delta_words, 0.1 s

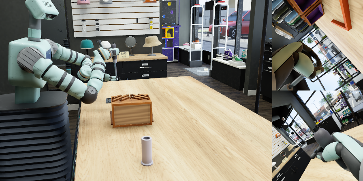R -155 200 1670, -26 9 96, 97 -1 26, 0, tips 11 46 98, 17 25 96, 5 35 64. L -129 367 1613, 81 17 56, -57 0 82, 0, tips 15 -34 91, 16 -44 92, 6 -36 59. Base. Camera 543, -1 27 96, 100 3 0

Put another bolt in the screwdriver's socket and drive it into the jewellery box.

R left 3 up 1 near 1 tipaway 1 cw 4 tipright 3t509513493i501493495m500500497 L right 0t499498499i500502499m500500500 B500500500
